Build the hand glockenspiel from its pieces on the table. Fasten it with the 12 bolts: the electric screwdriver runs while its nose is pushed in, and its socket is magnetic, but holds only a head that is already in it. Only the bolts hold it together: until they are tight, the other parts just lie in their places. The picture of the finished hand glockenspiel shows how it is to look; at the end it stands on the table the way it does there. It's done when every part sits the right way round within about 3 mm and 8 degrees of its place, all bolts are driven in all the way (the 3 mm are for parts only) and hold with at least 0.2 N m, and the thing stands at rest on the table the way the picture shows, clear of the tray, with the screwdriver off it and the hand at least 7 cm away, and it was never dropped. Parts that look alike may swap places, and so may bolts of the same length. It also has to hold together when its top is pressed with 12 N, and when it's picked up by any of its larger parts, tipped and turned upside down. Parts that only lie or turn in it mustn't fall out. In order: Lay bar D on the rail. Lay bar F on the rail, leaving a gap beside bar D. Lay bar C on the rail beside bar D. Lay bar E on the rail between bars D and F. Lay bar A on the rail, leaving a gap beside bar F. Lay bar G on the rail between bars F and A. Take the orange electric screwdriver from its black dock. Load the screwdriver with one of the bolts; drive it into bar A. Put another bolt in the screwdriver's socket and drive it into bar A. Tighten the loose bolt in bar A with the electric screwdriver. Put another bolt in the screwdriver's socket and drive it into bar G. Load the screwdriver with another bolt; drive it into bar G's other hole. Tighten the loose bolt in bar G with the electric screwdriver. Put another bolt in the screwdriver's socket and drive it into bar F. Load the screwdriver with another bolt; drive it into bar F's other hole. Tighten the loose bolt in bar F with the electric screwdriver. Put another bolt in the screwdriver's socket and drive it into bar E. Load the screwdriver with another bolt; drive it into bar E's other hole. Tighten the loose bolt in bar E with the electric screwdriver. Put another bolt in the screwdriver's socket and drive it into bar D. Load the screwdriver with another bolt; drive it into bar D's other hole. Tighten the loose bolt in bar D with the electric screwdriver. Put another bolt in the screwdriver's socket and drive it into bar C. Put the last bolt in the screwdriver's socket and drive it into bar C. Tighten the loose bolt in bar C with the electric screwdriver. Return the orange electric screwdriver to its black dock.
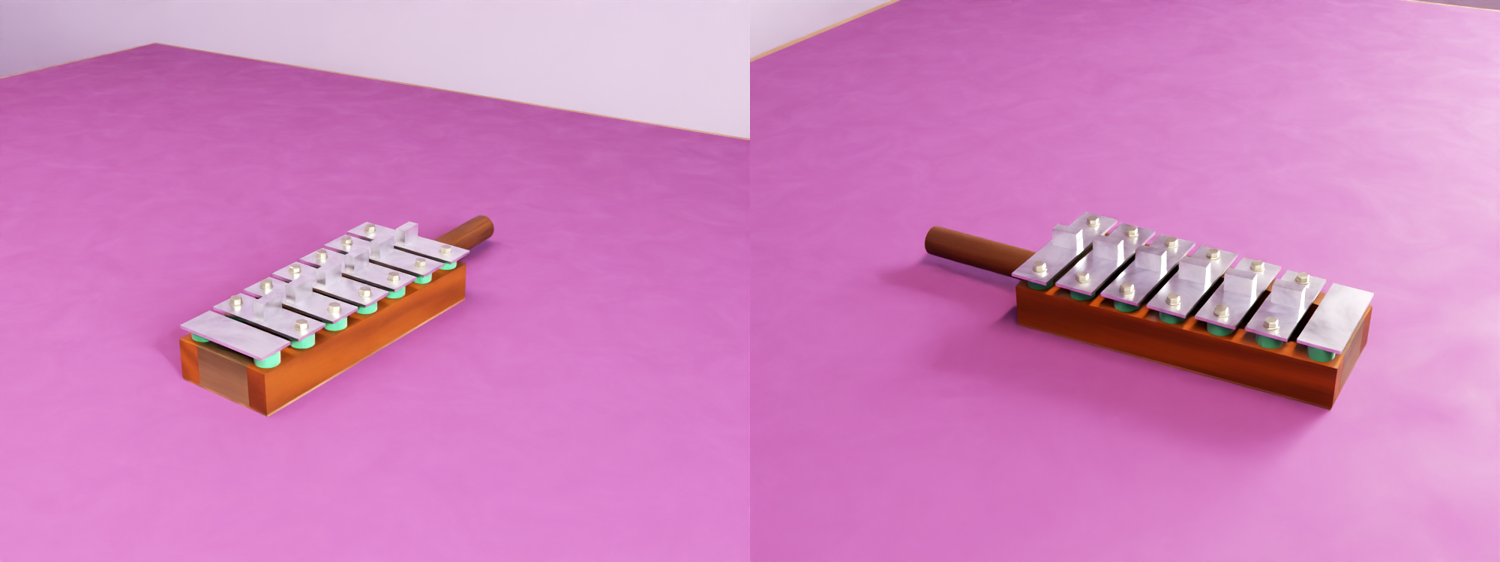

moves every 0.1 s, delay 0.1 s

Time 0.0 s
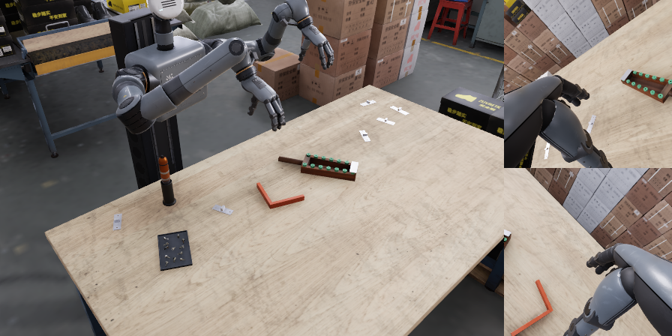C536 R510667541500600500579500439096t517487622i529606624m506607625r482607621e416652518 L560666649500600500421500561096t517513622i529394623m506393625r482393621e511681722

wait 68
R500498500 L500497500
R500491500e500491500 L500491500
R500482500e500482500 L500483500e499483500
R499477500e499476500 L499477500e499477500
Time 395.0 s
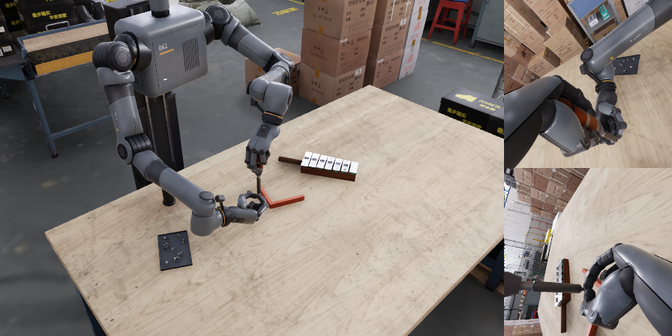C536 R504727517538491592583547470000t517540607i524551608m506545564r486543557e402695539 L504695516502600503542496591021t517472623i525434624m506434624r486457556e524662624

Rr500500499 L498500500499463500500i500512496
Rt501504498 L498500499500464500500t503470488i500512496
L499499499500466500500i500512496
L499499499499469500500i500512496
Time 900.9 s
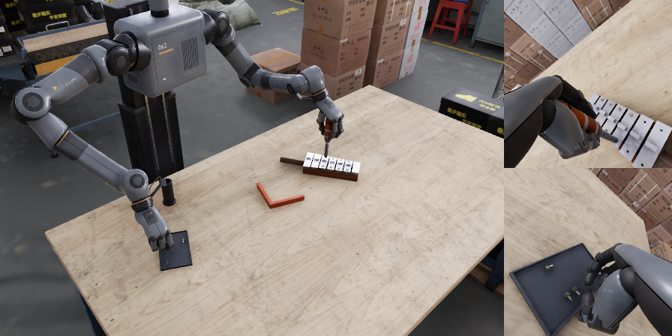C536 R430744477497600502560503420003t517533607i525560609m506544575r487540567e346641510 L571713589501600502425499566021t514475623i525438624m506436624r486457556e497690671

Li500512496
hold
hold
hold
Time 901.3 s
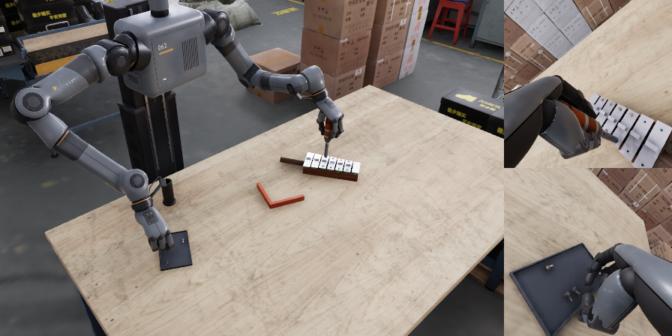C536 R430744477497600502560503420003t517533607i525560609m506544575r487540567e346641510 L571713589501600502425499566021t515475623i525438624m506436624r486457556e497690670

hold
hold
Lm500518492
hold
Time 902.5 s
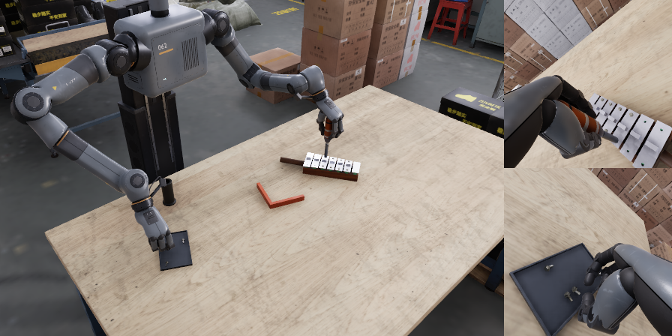C536 R430744477497600502560503420003t517533607i525560609m506544575r487540567e346641510 L571713589501600502425499566021t516475624i525438624m506436624r486457556e497690670

hold
hold
L500505500
L500503500
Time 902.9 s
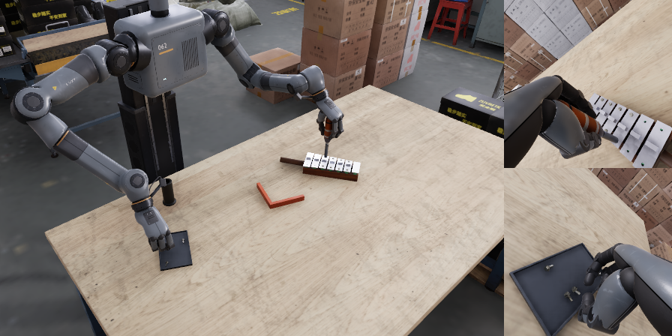C536 R430744477497600502560503420003t517533607i525560609m506544575r487540567e346641510 L571713589501600502425499566021t516475624i525438624m506436624r486457556e497690670

L500500500
L500498500t505468489m500517493
Lt502484496i500506498m500509497
Lt499500500i500501500m500501500
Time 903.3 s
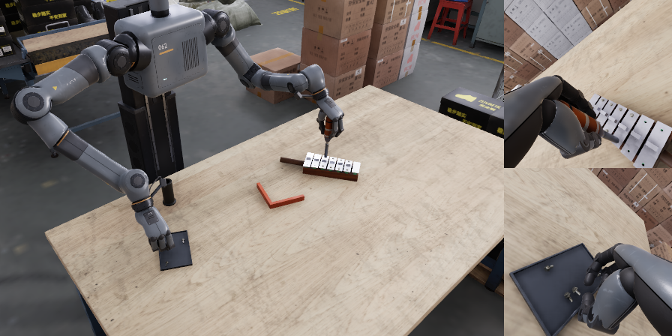C536 R430744476497600502560503420003t517533607i525560609m506544575r487540567e346641510 L571712589500600502425499566021t516475624i525438624m506436624r486457556e498690670

Lt500501500i500499500m500499500
Lt500501500i500498500m500498500
Lt500501500i500498500m500498500
Lt500502500i500497500m500497500
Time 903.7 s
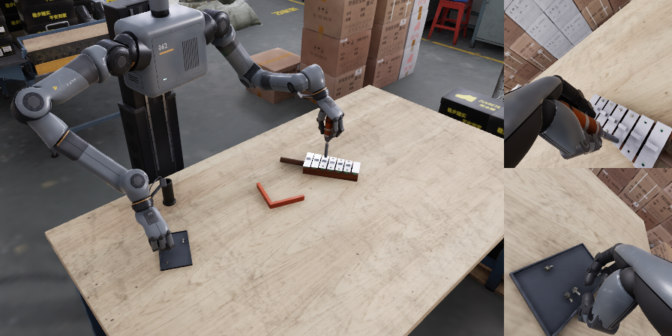C536 R430744476497600502560503420003t517533607i525560609m506544575r487540567e346641510 L571712589500600502425499566026t516478624i525436624m506434625r486457556e498690670

Li501494500m500495500r500501504
Lt501501500m500497500r500503506
Lt501499500m500498500r500503507
Lt501498500r500501506
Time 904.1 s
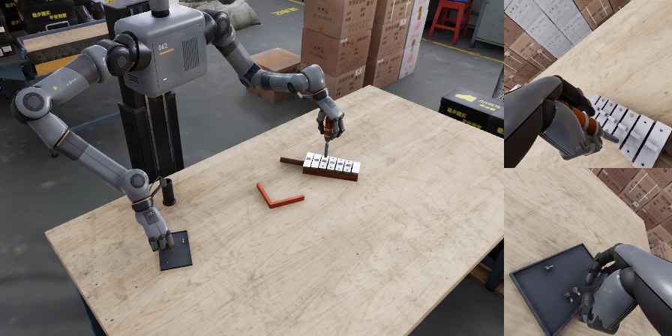C536 R430744476497600502560503420003t517533607i525560609m506544575r487540567e346641510 L571712589500600502425499566033t516479624i526430624m506430625r487460561e498690670

L500499500r500500504
L500497500r500499503
L500496501499500500500
L501498503498500500500
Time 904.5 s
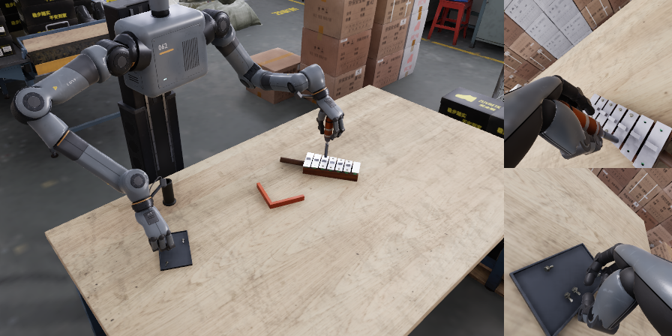C536 R430744476497600502560503420003t517533607i525560609m506544575r487540567e346641510 L571711589500600502425499566031t517478624i526430624m506429625r487460566e498690670

L501501503
hold
L501502501
L500503500
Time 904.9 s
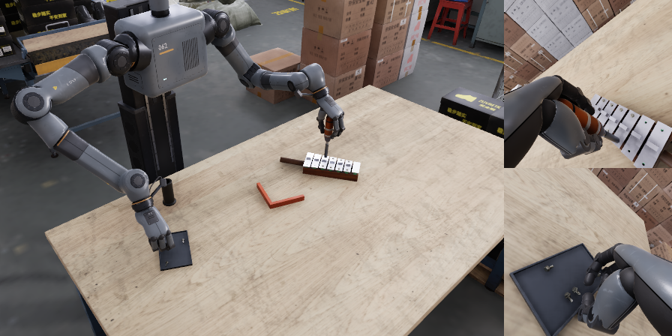C536 R430744476497600502560503420003t517533607i525560609m506544575r487540567e346641510 L571711590500600500425500566031t517477624i526430624m506429625r487459567e497690671

L500504500
L500504501
L500504501
hold
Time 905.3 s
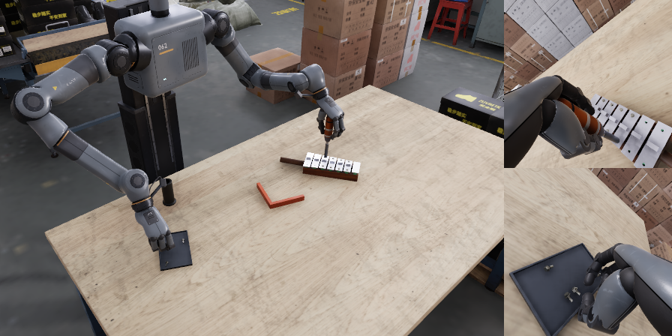C536 R430744476497600502560503420003t517533607i525560609m506544575r487540567e346641510 L571712590500600500425500566031t517477624i526430624m506429625r487459567e497690671

Lt500496500i500503500m500504500
Lt500494500i500504500m500505500
Lt500499500i500504500m500505500
Li500504500m500505500
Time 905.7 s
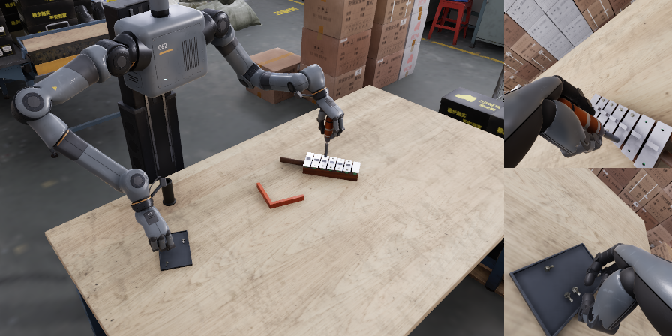C536 R430744476497600502560503420003t517533607i525560609m506544575r487540567e346641510 L571712590500600500425500566026t517476624i525433625m506433625r487459567e497690671

Li500504500m500501500
Lt500491498i500502499m500503498
Lt502478494i499507498m500508496r500500498
Lt503467489i499513496m500514494r500500497
Lt504465487i499515495m500515494
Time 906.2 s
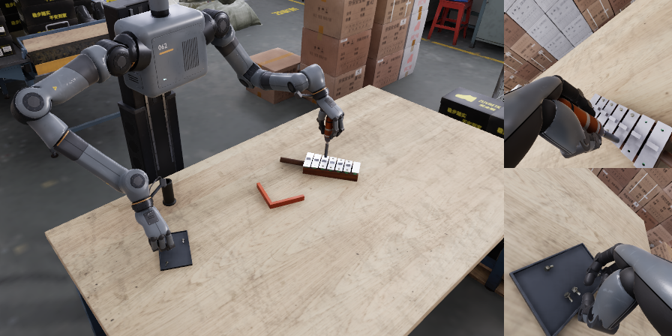C536 R430744476497600502560503420003t517533607i525560609m506544575r487540567e346641510 L571712590500600500425500566022t517474624i525435624m506435624r487459565e497690671

Li499515495m500516494r500500497
Lr500500497
hold
Lr500500497
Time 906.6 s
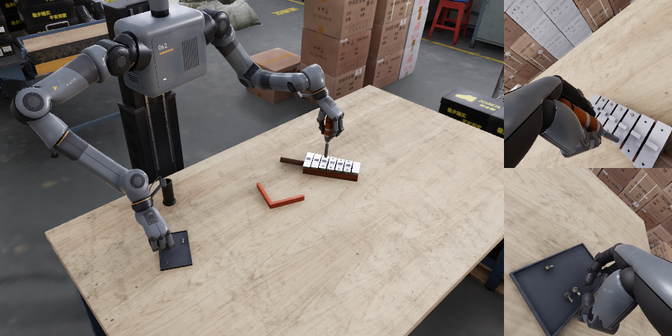C536 R430744476497600502560503420003t517533607i525560609m506544575r487540567e346641510 L571712590500600500425500566022t517474624i525435624m506436624r487459561e497690671

hold
Lr500499497
hold
Lr500499498
Lr500499498
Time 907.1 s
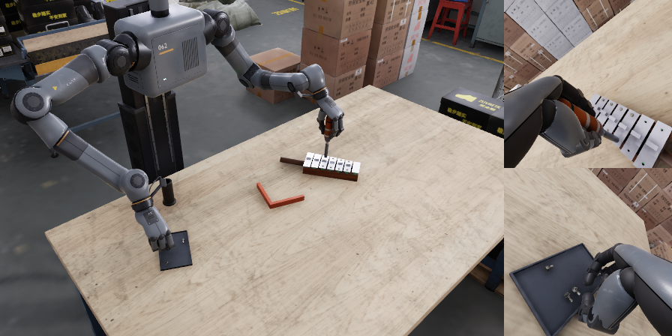C536 R430744476497600502560503420003t517533607i525560609m506544575r487540567e346641510 L571712590500600500425500566022t517474624i525435624m506436624r487458557e497690671

hold
Lr500499499
L501502500
L501500500
L505500499501500504500
L511501497502500509500
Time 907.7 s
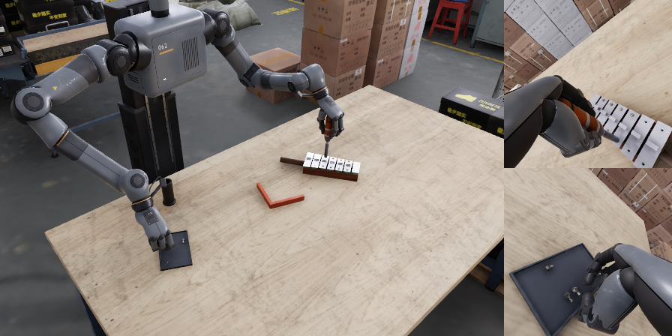C536 R430744477497600502560503420003t517533607i525560609m506544575r487540567e346641510 L571712590497600501425497566022t517474624i525435624m506436625r486457556e499689670

L515502495504500513500i499515495
L517502495505500515500
L518503495505500515500m500515493
L518504495504500515500
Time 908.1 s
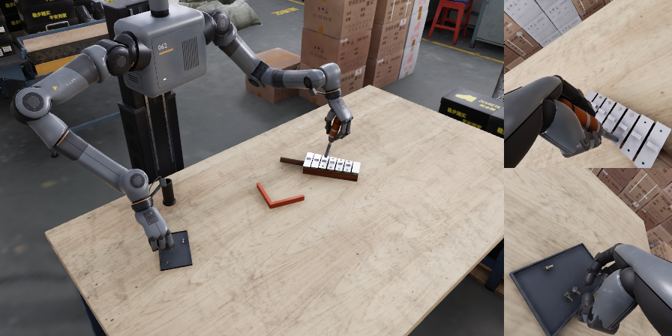C536 R430744476497600502560503420003t517533607i525560609m506544575r487540567e346641510 L577712588476597508427477565021t517474624i525436624m506436624r486457556e510684661

L518505495504500514500
L517505495504500513500
R501500500 L513504496503500511500
L510502497502500508500
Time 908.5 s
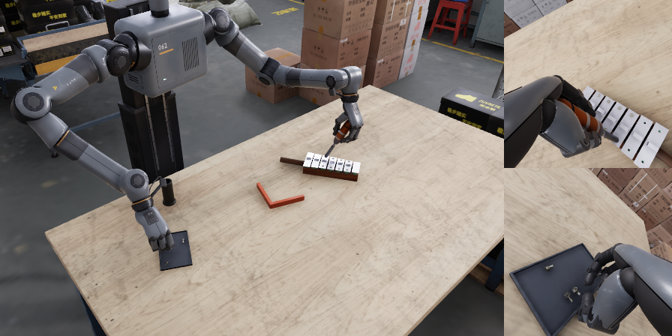C536 R430744476497600502560503420003t517533607i525560609m506544575r487540567e346641510 L583714586457589513434459563021t517474624i525436624m506436624r486457556e519676650

L505498498501500504500
L501495499
L498492501500499497500
L495490502499499495500
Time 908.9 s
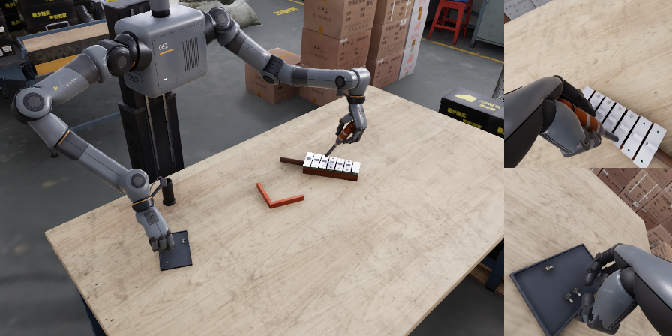C536 R430744476497600502560503420003t517533607i525560609m506544575r487540567e346641510 L584713586454588514435456562021t516474624i525436624m506436624r486457556e520674648

L493490501498500494500
L493492498498500494500
L491491495498500494500
L487489492497500492500
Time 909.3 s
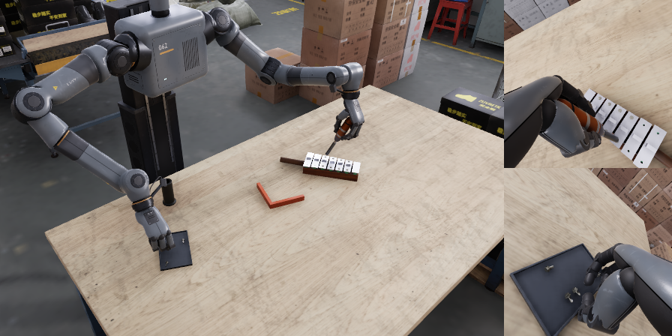C536 R430744476497600502560503420003t517533607i525560609m506544575r487540567e346641510 L581709585463592511431465563021t516474624i525436624m506436624r486457556e517678652

L483487490497500489500
L479486489496500487500
L478487488495500486500
L478489488495500486500
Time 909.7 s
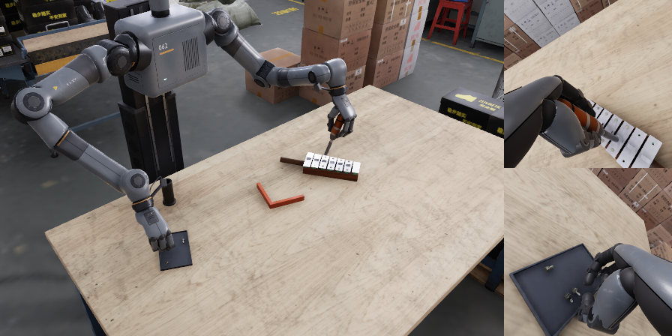C536 R430744476497600502560503420003t517533607i525560609m506544575r487540567e346641510 L573704580481598505426482565021t516474624i525436624m506436624r486457556e510684658

L480492488496501487500
L483494490497501489500
L488499493498500493500
L493504496498500496500
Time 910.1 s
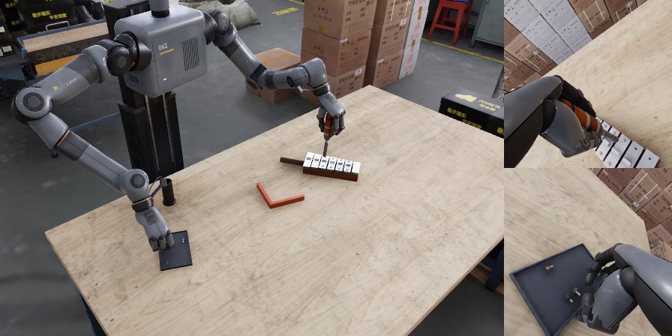C536 R430744476497600502560503420003t517533607i525560609m506544575r487540567e346641510 L566702575498600501425498566021t516474624i525436624m506436624r486457556e505688661

L497504498499500498500
hold
hold
hold
hold
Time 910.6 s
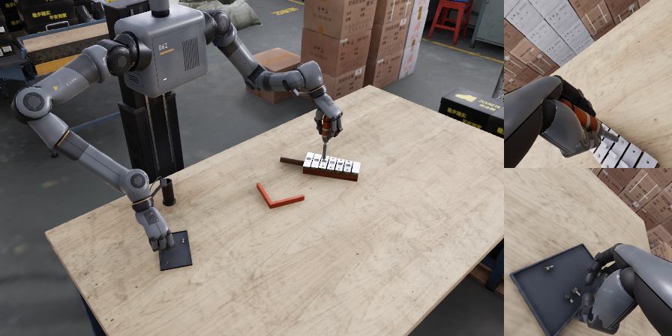C536 R430744476497600502560503420003t517533607i525560609m506544575r487540567e346641510 L566703575500600500425500566021t516474624i525436624m506436624r486457556e503688662

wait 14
Lt505466487
hold
hold
hold
hold
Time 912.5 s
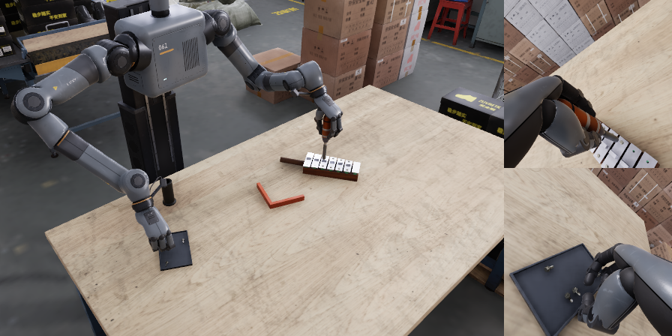C536 R430744476497600502560503420003t517533607i525560609m506544575r487540567e346641510 L566703575500600500425500566021t517474624i525436624m506436624r486457556e503688662

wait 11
L499502500
L499506499501500500500
L500509499t505466486
L500510499501500501500
L499511499
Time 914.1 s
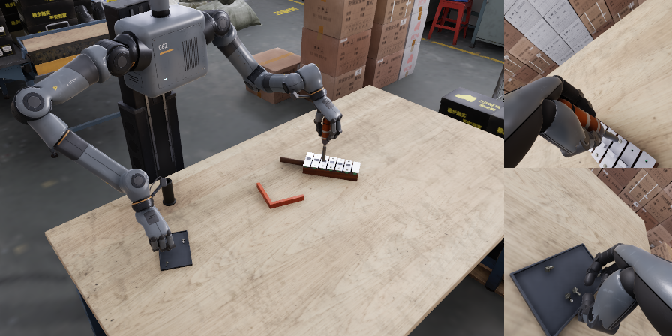C536 R430744476497600502560503420003t517533607i525560609m506544575r487540567e346641510 L566706574499600501425499566021t517474624i525436624m506436624r486457556e503689662

L500509500m500515494
L500506500
L500503500
L499501500
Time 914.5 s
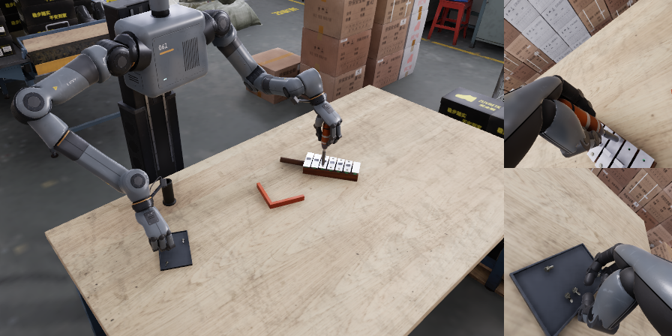C536 R430744476497600502560503420003t517533607i525560609m506544575r487540567e346641510 L566710574499600501425498566021t517473624i525435624m506436624r486457556e502689662

L499501501
L500500500
L502500499
Lt504467487
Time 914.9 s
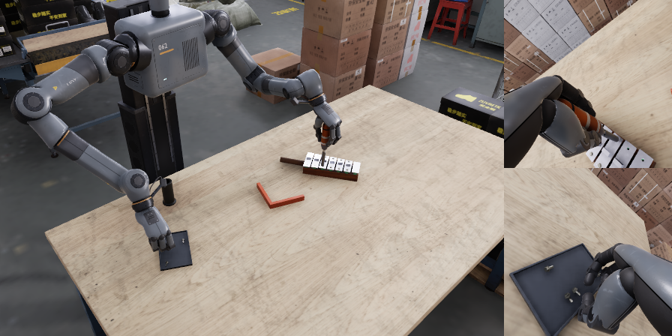C536 R430744476497600502560503420003t517533607i525560609m506544575r487540567e346641510 L566710574499600501425498566021t517473624i525435624m506436624r486457556e502689662

L501500501
L500500503
L499500503
L498500502
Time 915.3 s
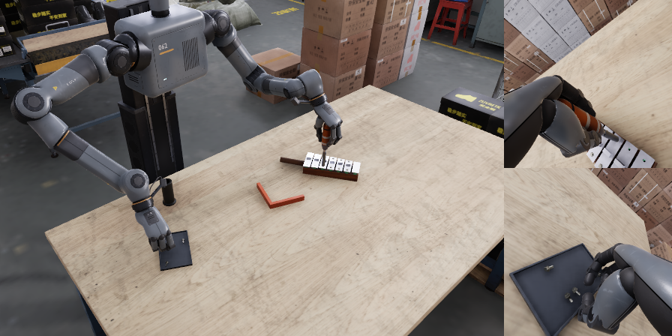C536 R430744476497600502560503420003t517533607i525560609m506544575r487540567e346641510 L566710575499600501425498566021t517473624i525435624m506436624r486457556e502689662

L498500500
L498500499
L498500498
L499500497
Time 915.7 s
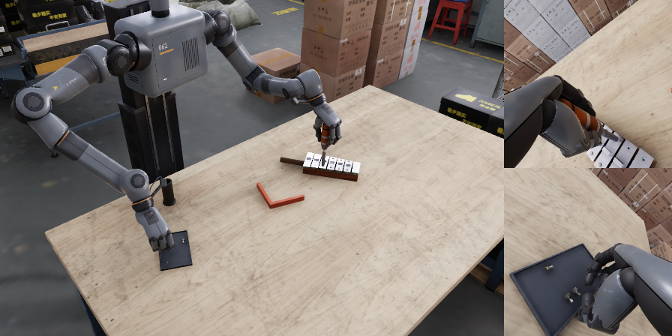C536 R430744476497600502560503420003t517533607i525560609m506544575r487540567e346641510 L565711575499600501425498566021t517473624i525435624m506436624r486457556e501689662

L500500498
L501500499t504467487
L502500499
L502500500
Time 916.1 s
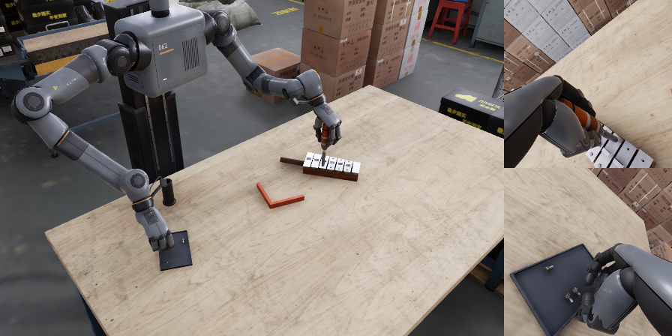C536 R430744477497600502560503420003t517533607i525560609m506544575r487540567e346641510 L566711574499600502425498566021t517474624i525436624m506436624r486457556e502689661

L500501501
L499502501
L499503501
hold
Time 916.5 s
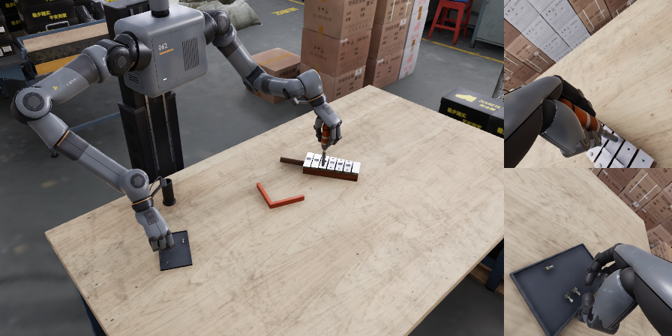C536 R430744477497600502560503420003t517533607i525560609m506544575r487540567e346641510 L566711574499600502425498566021t517473624i525435624m506436624r486457556e502689662

L500504500
L500505500
L500505500
hold
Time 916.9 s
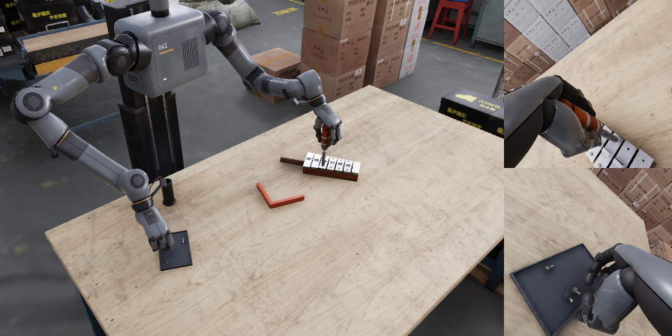C536 R430744477497600502560503420003t517533607i525560609m506544575r487540567e346641510 L566711574499600501425498566021t517473624i525435624m506436624r486457556e502689662

hold
hold
hold
hold
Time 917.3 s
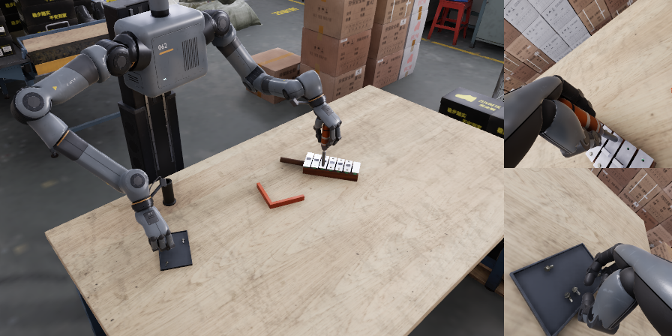C536 R430744477497600502560503420003t517533607i525560609m506544575r487540567e346641510 L566711574499600501425498566021t517473624i525435624m506436624r486457556e502689662

hold
hold
hold
Lt503467487
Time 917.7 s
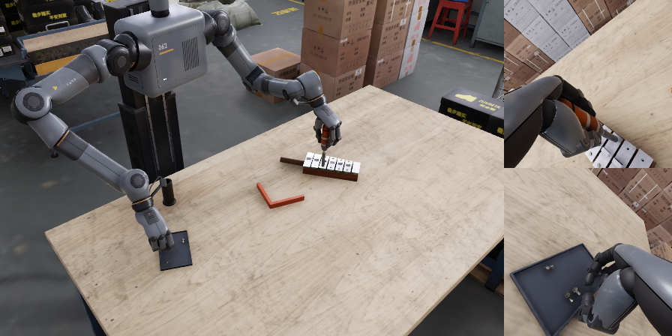C536 R430744477497600502560503420003t517533607i525560609m506544575r487540567e346641510 L566712574499600502425498566021t517473624i525435624m506436624r486457556e501690662

L500504500
L500506500
L500506500t504467487
L500506501
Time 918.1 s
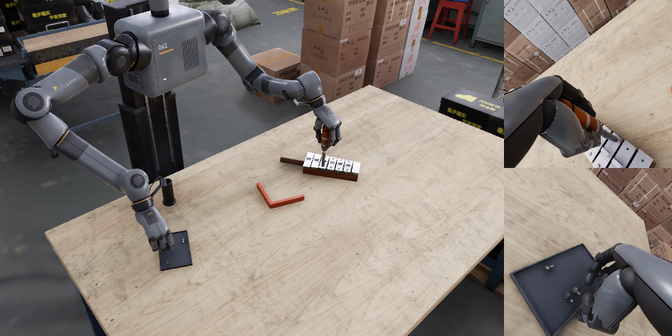C536 R430744477497600502560503420003t517533607i525560609m506544575r487540567e346641510 L566712574499600501425498566021t516473624i525436624m506436624r486457556e501690662

L500506501
L500506500
L500506500t505467487
hold
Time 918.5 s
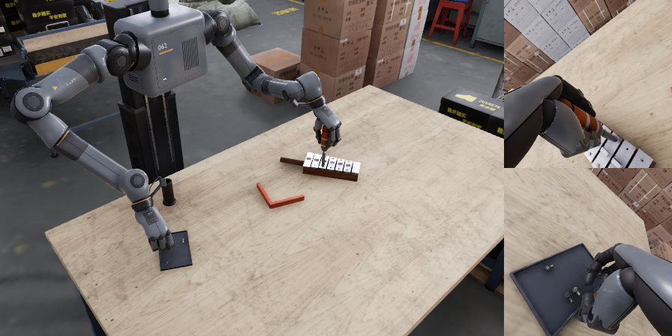C536 R430744477497600502560503420003t517533607i525560609m506544575r487540567e346641510 L566713574499600501425498566021t516473624i525436624m506436624r486457556e501690662

L500506500
L499507500t494468487i499518494m500511495
Lt490469488
Lt492468487
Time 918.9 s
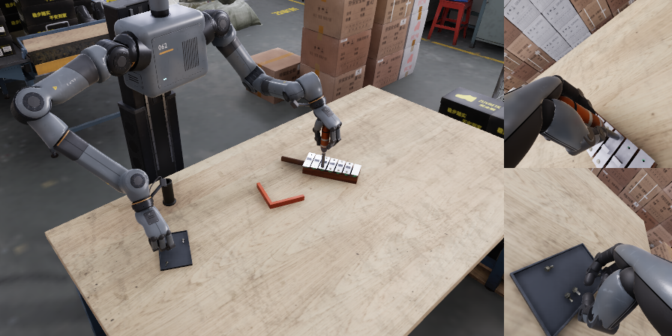C536 R430744477497600502560503420003t517533607i525560609m506544575r487540567e346641510 L566713574499600501424499565020t522472623i525434624m506437624r486457556e501690662

Lm500515494
L501507502t501469487i499516494
Lt504468488i499515495m500517493
hold
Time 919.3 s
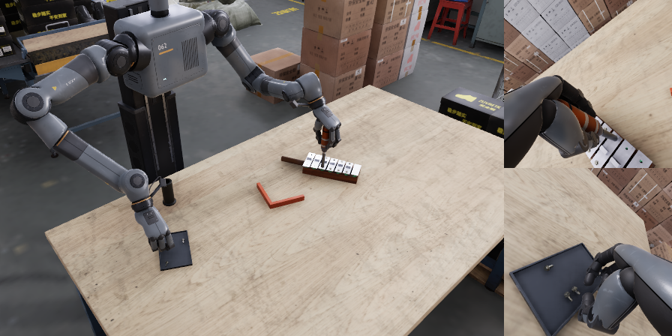C536 R430744476497600502559503420003t517533607i525560609m506544575r487540567e346641510 L565713574499600500425499566021t514473623i525436624m506435624r486457556e501690662

hold
Lt505467487
L501508502
Lt506467487
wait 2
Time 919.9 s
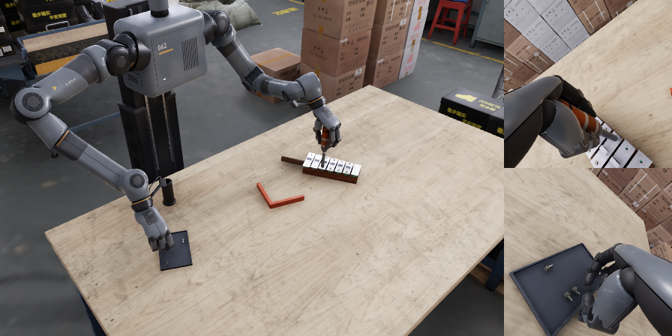C536 R430744477497600502560503420003t517533607i525560609m506544575r487540567e346641510 L565713574499600500425499566021t515473623i525436624m506435624r486457556e501690662

hold
hold
Le493506495
hold
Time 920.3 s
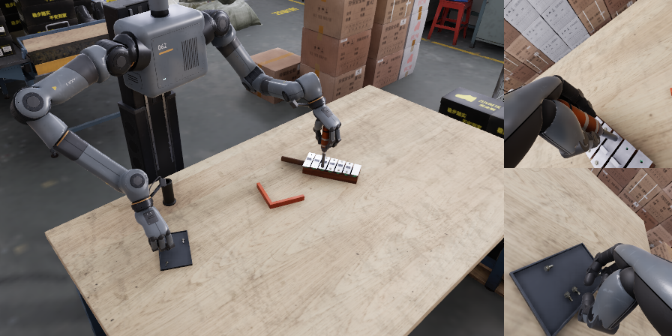C536 R430744477497600502560503420003t517533607i525560609m506544575r487540567e346641510 L565713574499600500425499566021t515473623i525436624m506435624r486457556e500691661

hold
Lt506467488
hold
hold
